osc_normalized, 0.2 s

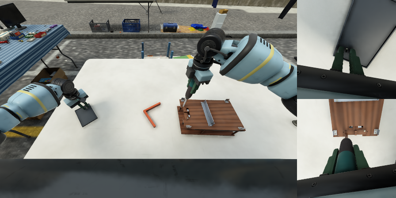R 512 -204 242, 0 -2 -100, -99 -17 0, 33. L 555 419 22, 7 -4 -100, -74 66 -8, 14. Base. Camera 158 0 606, 62 0 -78, 0 -100 0

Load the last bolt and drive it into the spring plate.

[0.000, 0.000, 0.000, 0.000, 0.000, 0.000, 1.00, 0.016, 0.016, -0.004, 0.025, 0.033, 0.000, 0.80, 0.000, 0.000, 0.000]
